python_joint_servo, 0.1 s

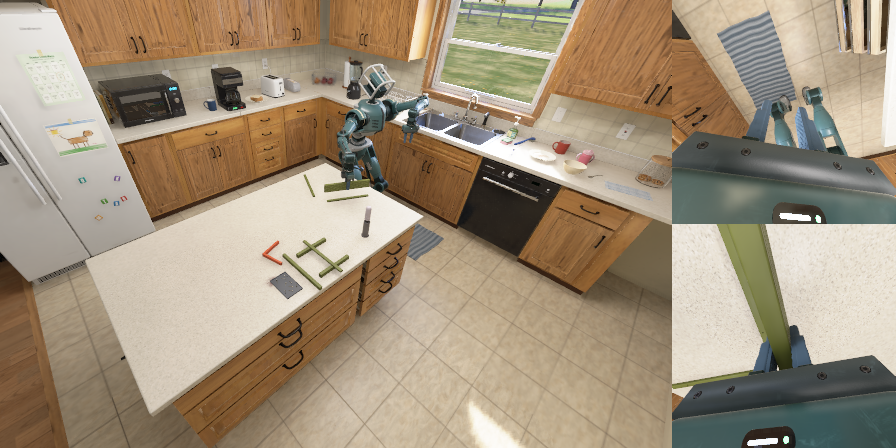R joints 84 65 -80 31 85 -90 -97, 433 -691 146, 1 0 -100, 88 -47 1, 17. L joints 115 8 -98 85 114 -88 40, 430 -30 282, 0 0 -100, -57 -82 0, 34. Torso joints 351. Base. Camera 1525 -1949 1183, -53 57 -63, 71 71 4
right.servo_j([1.470, 1.142, -1.400, 0.538, 1.481, -1.570, -1.693])
right.gripper.move(0.017)
left.servo_j([2.001, 0.148, -1.712, 1.492, 1.997, -1.531, 0.694])
left.gripper.move(0.034)
torso.move(0.351)
base.move(0.000, 0.000, 0.000)

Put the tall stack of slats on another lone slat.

right.servo_j([1.396, 1.230, -1.387, 0.726, 1.518, -1.535, -1.594])
right.gripper.move(0.000)
left.servo_j([2.001, 0.150, -1.712, 1.494, 1.997, -1.531, 0.694])
